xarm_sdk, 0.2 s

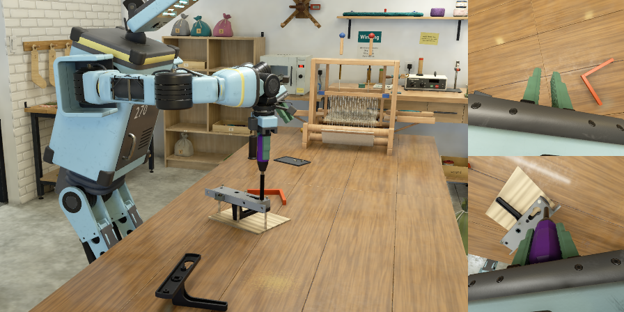R 536 -138 250, 1 1 -100, 50 -86 -1, 33. L 538 351 275, 57 0 -82, -41 -86 -29, 17. Base. Camera 831 -1681 637, -24 94 -24, 97 24 1
right.set_servo_cartesian([536.3, -137.6, 249.8, -179.7, -0.8, 30.2])
right.set_gripper_position(259)
left.set_servo_cartesian([537.9, 351.2, 275.3, -160.6, -29.5, -35.2])
left.set_gripper_position(134)
base.move(0.0, 0.0, 0.0)

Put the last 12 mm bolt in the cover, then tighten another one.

right.set_servo_cartesian([537.6, -136.9, 245.8, -179.9, -0.8, 30.2])
right.set_gripper_position(0)
left.set_servo_cartesian([538.4, 351.2, 275.3, -160.6, -29.5, -35.2])
